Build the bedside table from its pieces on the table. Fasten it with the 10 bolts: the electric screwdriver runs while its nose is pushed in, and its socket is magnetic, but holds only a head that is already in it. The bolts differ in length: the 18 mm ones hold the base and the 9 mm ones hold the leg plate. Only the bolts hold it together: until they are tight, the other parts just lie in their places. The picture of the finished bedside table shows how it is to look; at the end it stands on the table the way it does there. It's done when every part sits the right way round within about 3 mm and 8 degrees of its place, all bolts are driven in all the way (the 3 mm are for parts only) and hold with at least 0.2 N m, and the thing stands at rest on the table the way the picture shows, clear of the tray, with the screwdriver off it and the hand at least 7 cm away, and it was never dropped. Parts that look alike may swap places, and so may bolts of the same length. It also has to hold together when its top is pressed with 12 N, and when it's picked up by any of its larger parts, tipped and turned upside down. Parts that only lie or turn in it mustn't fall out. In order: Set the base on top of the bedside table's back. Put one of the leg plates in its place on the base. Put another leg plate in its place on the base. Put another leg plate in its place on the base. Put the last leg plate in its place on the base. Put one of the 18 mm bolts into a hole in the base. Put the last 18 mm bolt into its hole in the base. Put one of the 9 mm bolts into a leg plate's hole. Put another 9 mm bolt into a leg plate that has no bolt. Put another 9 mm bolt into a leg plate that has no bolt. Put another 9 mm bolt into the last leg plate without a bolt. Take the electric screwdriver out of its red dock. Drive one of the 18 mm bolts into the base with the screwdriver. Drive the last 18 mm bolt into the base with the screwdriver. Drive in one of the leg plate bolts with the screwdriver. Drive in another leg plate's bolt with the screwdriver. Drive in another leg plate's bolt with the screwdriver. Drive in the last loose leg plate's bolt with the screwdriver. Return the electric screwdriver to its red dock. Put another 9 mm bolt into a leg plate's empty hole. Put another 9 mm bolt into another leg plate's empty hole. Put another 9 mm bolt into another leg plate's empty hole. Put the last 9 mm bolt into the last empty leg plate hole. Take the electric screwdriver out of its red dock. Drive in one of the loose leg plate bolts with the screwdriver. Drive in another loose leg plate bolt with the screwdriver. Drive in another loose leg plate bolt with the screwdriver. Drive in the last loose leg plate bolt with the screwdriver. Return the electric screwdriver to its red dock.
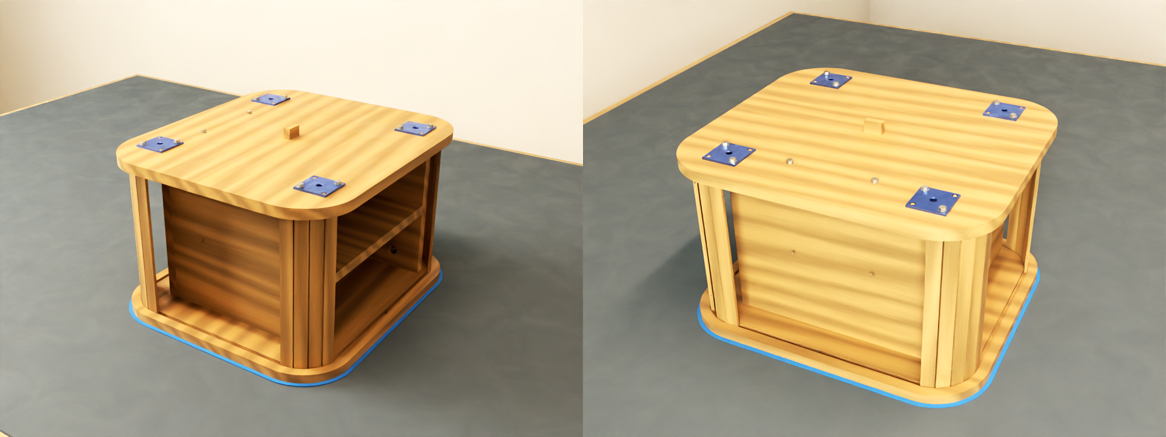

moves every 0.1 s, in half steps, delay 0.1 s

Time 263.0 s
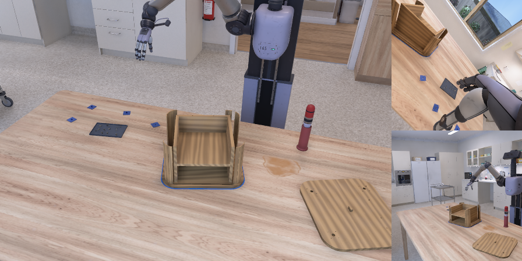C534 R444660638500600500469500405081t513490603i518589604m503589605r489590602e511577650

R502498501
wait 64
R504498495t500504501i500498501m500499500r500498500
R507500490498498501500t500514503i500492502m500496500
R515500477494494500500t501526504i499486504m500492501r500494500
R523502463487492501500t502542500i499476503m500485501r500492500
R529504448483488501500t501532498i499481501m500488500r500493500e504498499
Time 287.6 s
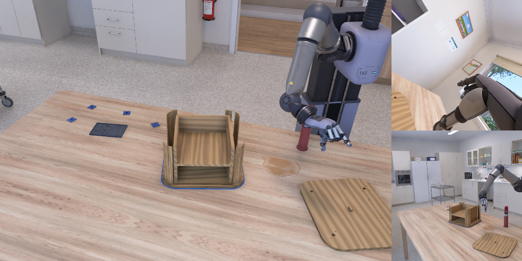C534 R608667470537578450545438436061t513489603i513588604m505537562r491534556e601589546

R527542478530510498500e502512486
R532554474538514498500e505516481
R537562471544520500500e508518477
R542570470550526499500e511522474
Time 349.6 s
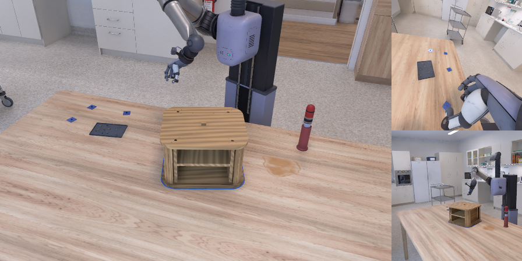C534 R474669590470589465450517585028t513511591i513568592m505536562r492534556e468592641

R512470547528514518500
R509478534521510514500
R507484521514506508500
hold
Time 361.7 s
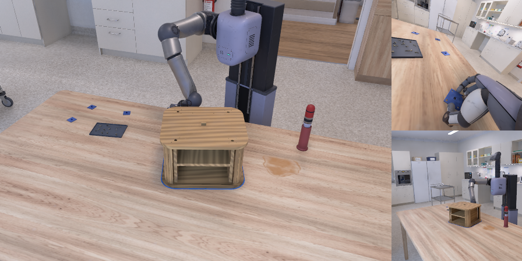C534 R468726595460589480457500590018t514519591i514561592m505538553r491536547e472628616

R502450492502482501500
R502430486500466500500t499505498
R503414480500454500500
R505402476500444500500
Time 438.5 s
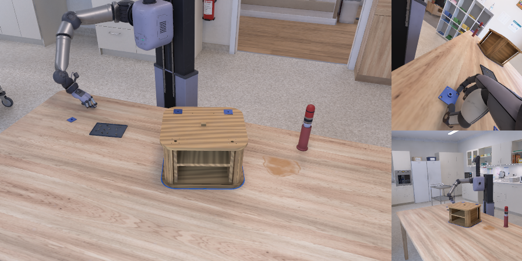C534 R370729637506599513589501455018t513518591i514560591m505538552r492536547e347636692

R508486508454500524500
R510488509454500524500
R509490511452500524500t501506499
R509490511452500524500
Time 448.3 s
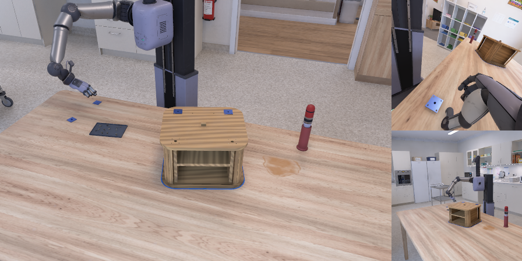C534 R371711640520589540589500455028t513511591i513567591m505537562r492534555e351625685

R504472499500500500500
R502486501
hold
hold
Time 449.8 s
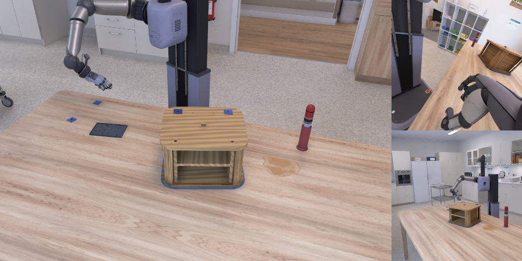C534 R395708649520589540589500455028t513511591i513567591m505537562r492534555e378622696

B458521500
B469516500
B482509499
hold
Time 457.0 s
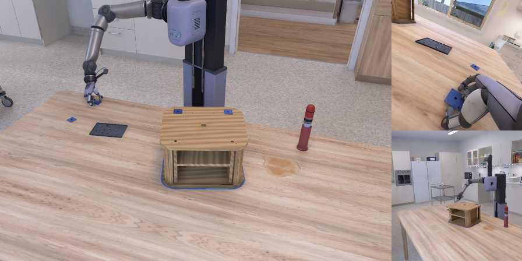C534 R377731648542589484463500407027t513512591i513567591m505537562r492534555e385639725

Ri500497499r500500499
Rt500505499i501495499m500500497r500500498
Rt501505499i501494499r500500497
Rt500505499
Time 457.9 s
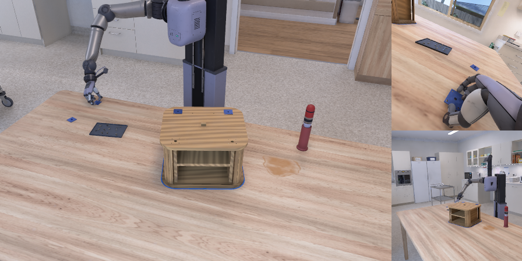C534 R377731648542589484463500407018t513518590i514561591m505537556r492534551e385639725

Rm500500498r500500498
R502498499m500501498r500501498
R502498499t501506499
R502496499t500506499r500501499
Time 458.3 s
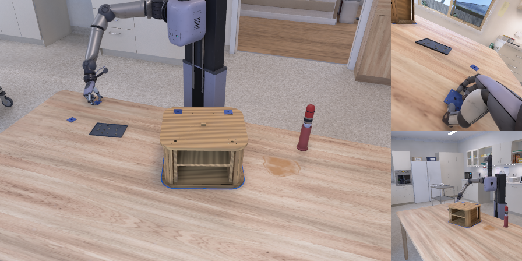C534 R376731648542589484463500407018t514518590i514560591m505537554r492534549e385639725

R502494499r500501499
R502492499m500500499
R502490499r500501499
R502486501
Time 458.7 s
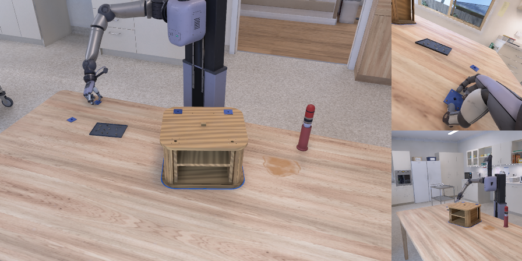C534 R377730648542589484463500407018t514518591i514560591m505538553r492536547e385638725

R502482501
R502480501
R502482501
R502488501
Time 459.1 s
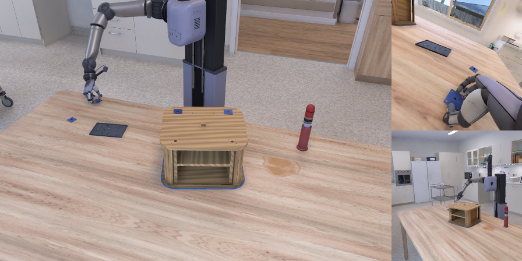C534 R377727648542589483463500407018t514518591i514560591m505538552r492536547e384636726

hold
hold
hold
hold
hold
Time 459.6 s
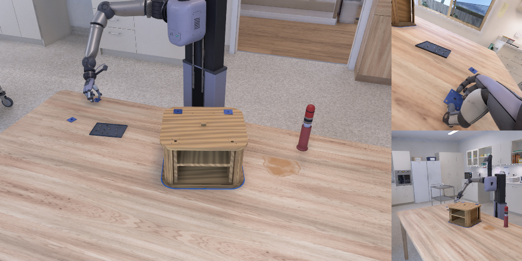C534 R377727648542589484463500407018t514518591i514560591m505538552r492536547e384635726

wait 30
R502494499
R502486499
R501468498
R501450498
R501426496
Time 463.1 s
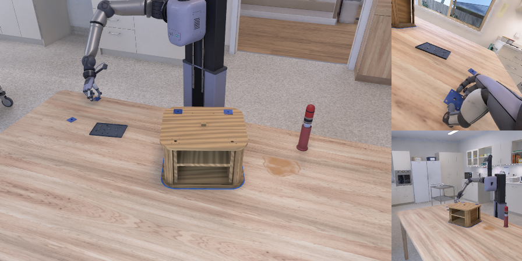C534 R376723648542589483463500407018t514518591i514560591m505538552r492536547e384632726

R503404497
R502386499
R502376499
R504370501
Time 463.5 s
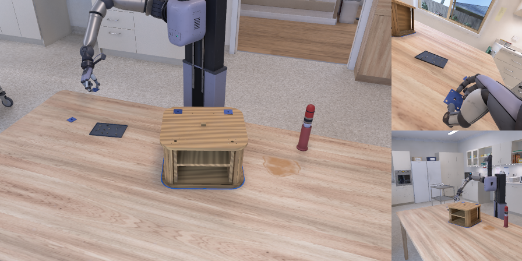C534 R376707647542589483463500407018t514518591i514560591m505538552r492536547e386619728

R504370501
R506370500
R506372500
R504382499
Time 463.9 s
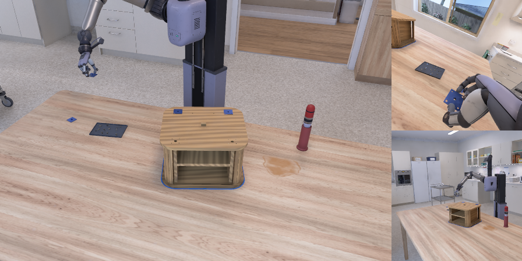C534 R377684647542589483463500407018t514518591i514560591m505538552r492536547e391604730

R502396501
R501420502
R501442502
R502464501
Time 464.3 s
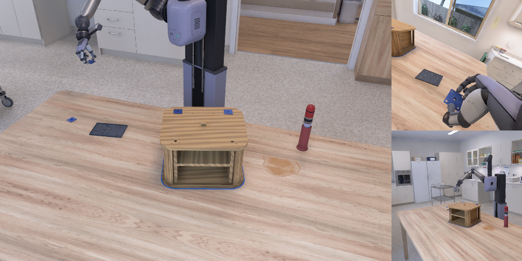C534 R377673648542589483463500407018t514518591i514560591m505538552r492536547e396595732

hold
hold
hold
hold
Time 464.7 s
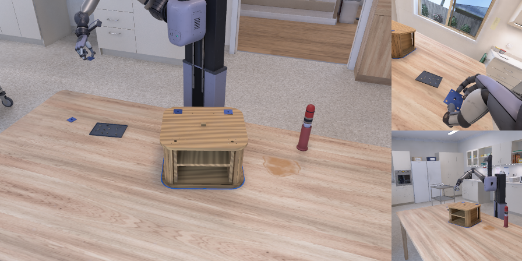C534 R377671648542589484463500407018t514518591i514560591m505538552r492536547e397593732

hold
R502498499
hold
B502501504
Ri501494498 B505503513
B510505524
B514507534
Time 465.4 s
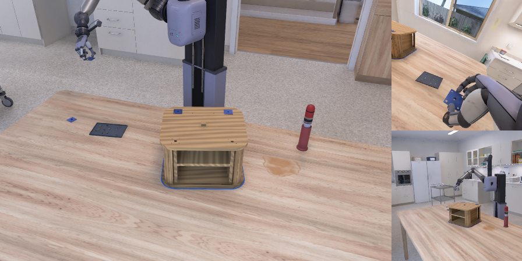C534 R378670644542589484466500406018t514518591i514560591m505538552r492536547e396593726

B518510544
B521512554
B525514562
B527516568
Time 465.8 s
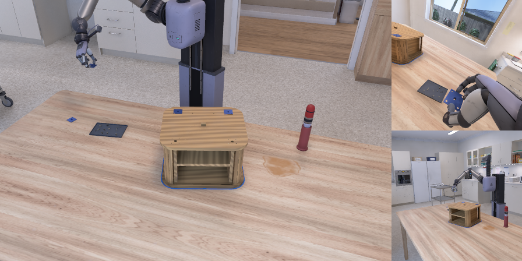C534 R388670619544589491479500402018t514518591i514560591m505538552r492536547e394593701

B529518573
B531518577
B532519580
B532519581
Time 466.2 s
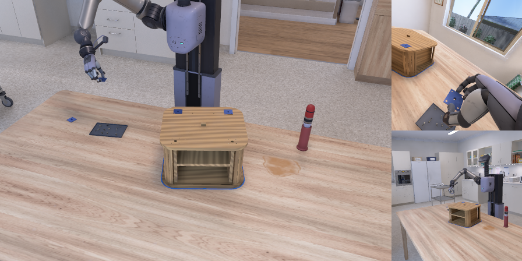C534 R413671578545589502504500400018t514518591i514560591m505538552r492536547e397593663

B531519580
B530518578
B529518574
B528516569
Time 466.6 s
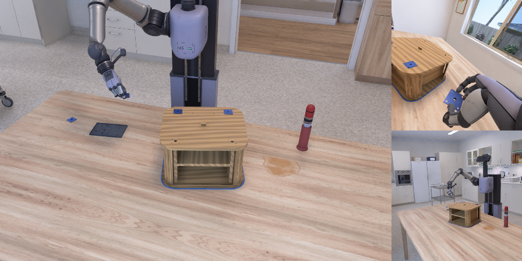C534 R445671548543589513527500404018t514518591i514560591m505538552r492536547e410593627

B525514562
B522512555
B518511546
B514508536
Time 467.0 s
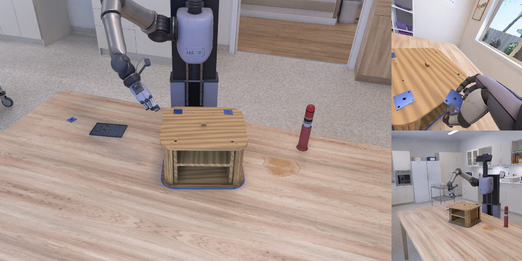C534 R469671532541589519542501409018t514518591i514560591m505538552r492536547e424593603

B510506526
B506503515
hold
hold
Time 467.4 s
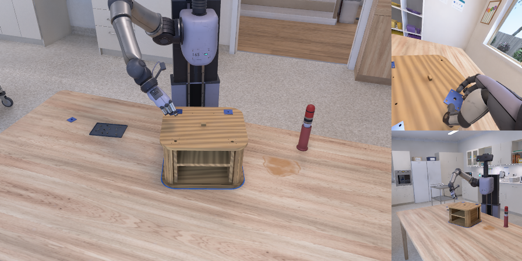C534 R481671527539589522548501412018t514518591i514560591m505538552r492536547e429593597

hold
hold
hold
hold
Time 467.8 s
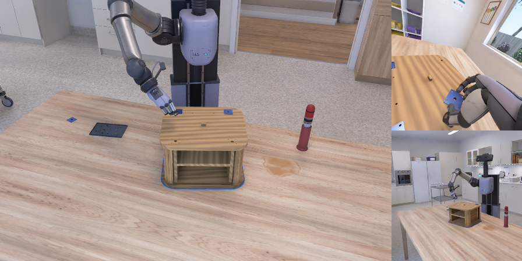C534 R480671527540589522547500412018t514518591i514560591m505538552r492536547e429593597

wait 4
Rt501506498
hold
hold
hold
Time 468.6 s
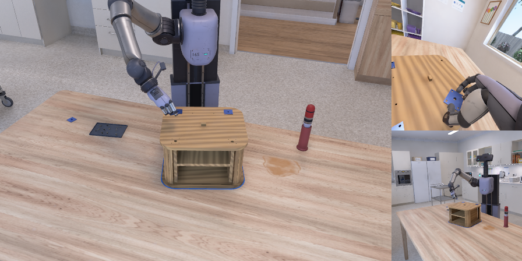C534 R480671527540589522547500412018t514518591i514560591m505538552r492536547e429593597

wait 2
R501500498500502500500
R500502494500504500500
R498504485500510500500
R495508472500518500500
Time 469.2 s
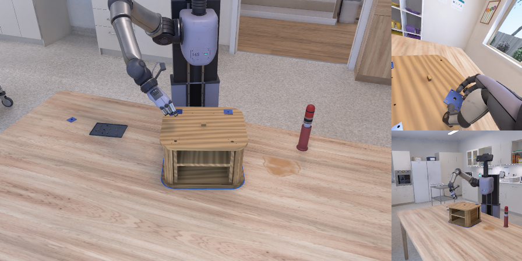C534 R480671526540589521546500411018t514518591i514560591m505538552r492536547e429594596

R492514456500528500500
R490520441499536502500
R486524430499544502500
R486526423498548499500
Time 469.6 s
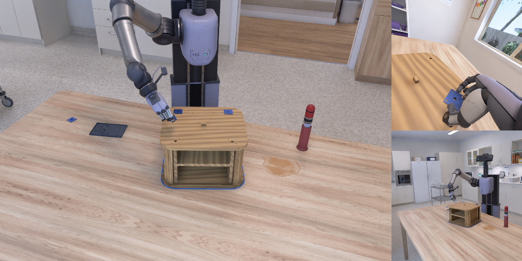C534 R478674517543589514530501405018t514518591i514560591m505538552r492536547e433595593

R485524427498546499500
R487520436498540499500
R489516449498532501500
R494510463499524502500
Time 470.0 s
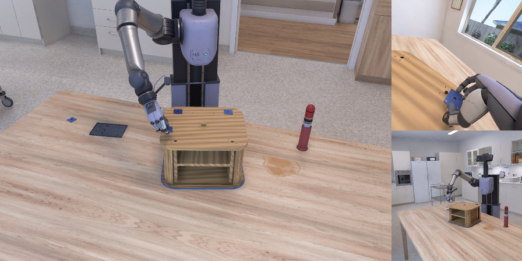C534 R476678505545589503506500400018t514518591i514560591m505538552r492536547e438598588

R498506479
R501500490500508500500
hold
hold
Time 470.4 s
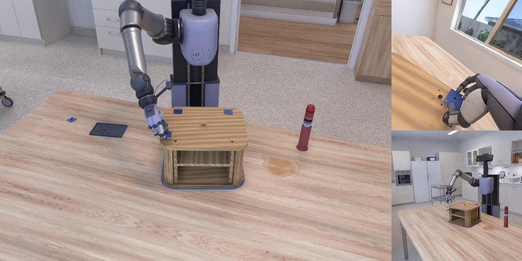C534 R476678503545589501501500400018t514518591i514560591m505538552r492536547e440598586

hold
hold
hold
hold
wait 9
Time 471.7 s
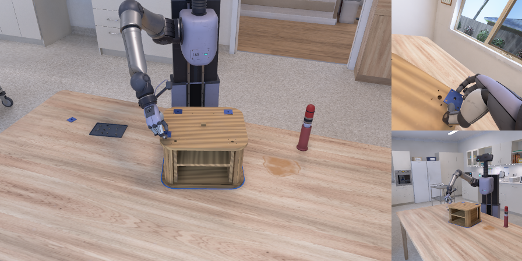C534 R476678503545589501501500400018t514519591i514560591m505538552r492536547e440598586

hold
hold
Rt500505499
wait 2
Rt500507498i501494498
hold
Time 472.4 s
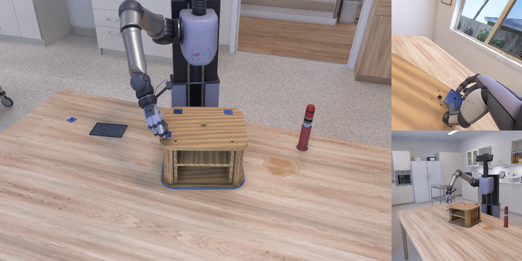C534 R476678503545589501501500400018t514518591i514560591m505538552r492536547e440598586

hold
hold
R504500501
R508502500
R515506500
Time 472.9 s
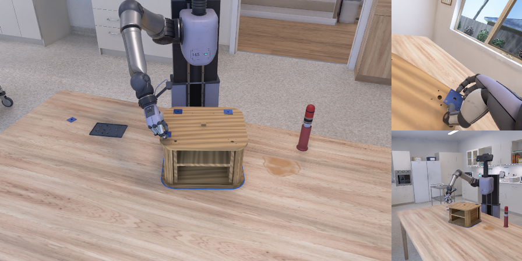C534 R476679503545589501501500400018t514518591i515560591m505538552r492536547e441598586

R521510500
R529514500
R535516501
R533516501
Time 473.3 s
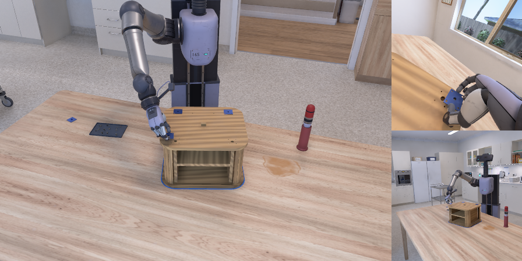C534 R479680503545589501501500400018t514518591i515560591m505538552r492536547e442599585

R529516502
R520514502
R512512501498502499500
R508508502
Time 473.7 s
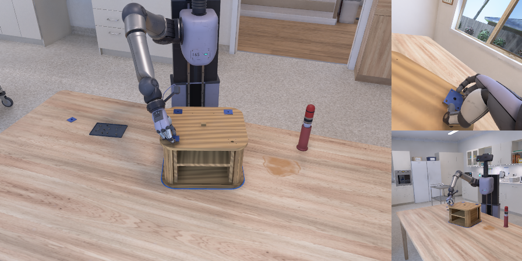C534 R483683503545589501501500400018t514518591i515560591m505538552r492536547e444601583

R504504501
R504500501500500500500
hold
hold
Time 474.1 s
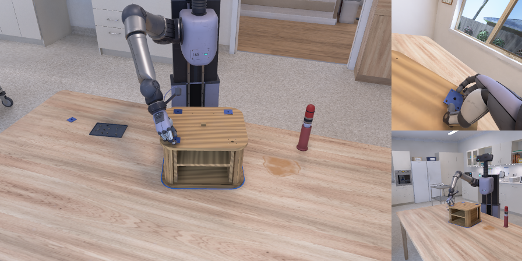C534 R484684502545589500500500400018t514518591i515560591m505538552r492536547e444601583

Rt501507498
hold
hold
R501500502
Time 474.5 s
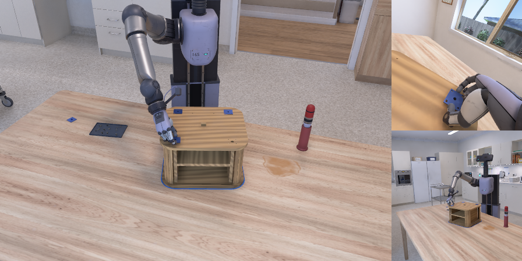C534 R484684502545589500500500400018t514518591i515560591m505538552r492536547e444601583

hold
R502500501
R501500498
R502500499
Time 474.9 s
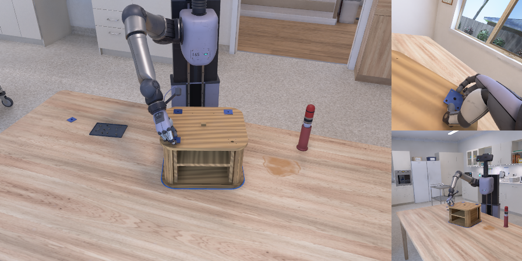C534 R483684502545589500500500400018t514518591i515560591m505538552r492536547e444601583

hold
R505500504
hold
R505502505
R503500505
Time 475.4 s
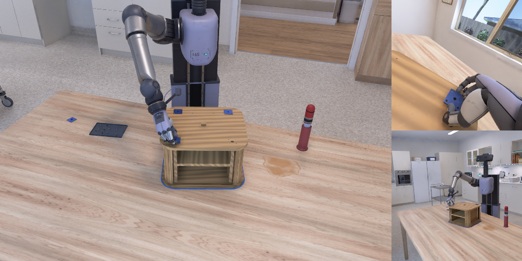C534 R484684502545589500500500400018t514518591i515560591m505538552r492536547e444601583

R501500504
R499500502
hold
R500498500
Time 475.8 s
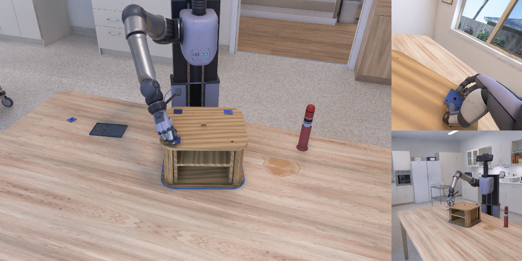C534 R484685503545589500500500400018t514518591i515560591m505538552r492536547e443601583

R500498500
R502500501
R502500499500496500500i500494498
R502500499500494500500
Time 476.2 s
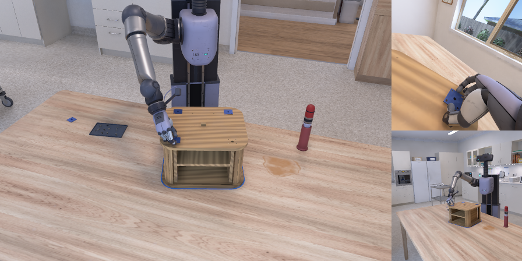C534 R483685503545589500500500400018t514518591i515560591m505538552r492536547e443602583

R502500501500500500500
R502500501499510502500t500507498
R502500499499508502500t500501500i500503502m500499507r500498506
R502500501500500500500i499504502
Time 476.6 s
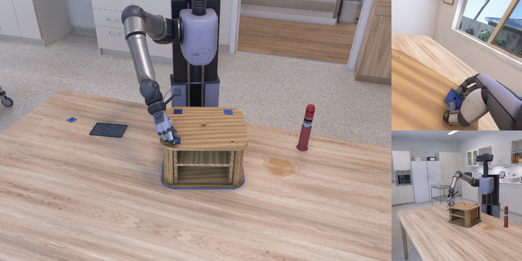C534 R483685503545589500500500400013t514521591i515554590m505538552r492536547e444601583

Rt500501499
Rm500500505r500499504
Rr500500503
hold
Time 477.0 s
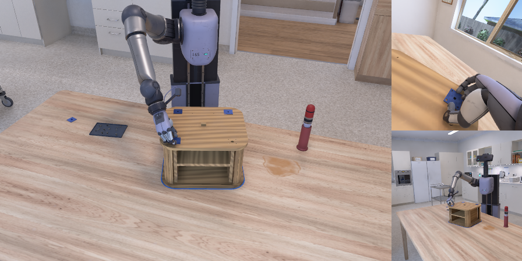C534 R483685503545589500500500400014t515520591i514557591m505536561r492534554e443602583

Rt499502499
Rt499500499i500503500
Rt498491500i499512500
Rt497490500i498514500
Rt498490500i498512500
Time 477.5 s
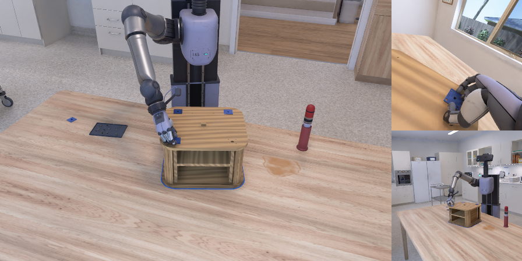C534 R483685503545589500501500400021t513517590i514564591m505536562r492534555e443602583

Rt499496500i499503500
Rt500498500i500498500
Rt501502500
R502492501t501506499i501493499m500500499r500500499
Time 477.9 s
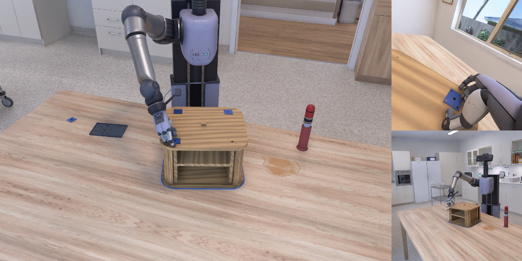C534 R483685503545589501501500400029t512511591i513569591m505536562r492534555e443602583

R499482502t501500500i500499500r500499500
R485472502m500500501
R468468503m500500501r500500501
R458470503
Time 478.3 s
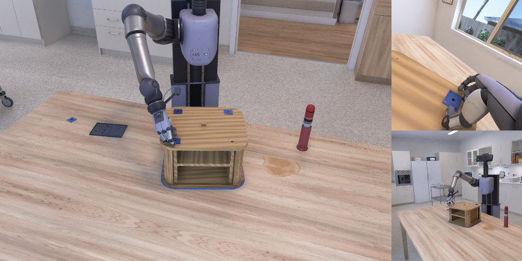C534 R482683503545589501501500400028t513512590i513567591m505536562r492533555e443600584

R460476501499502502500
R473482501
hold
hold
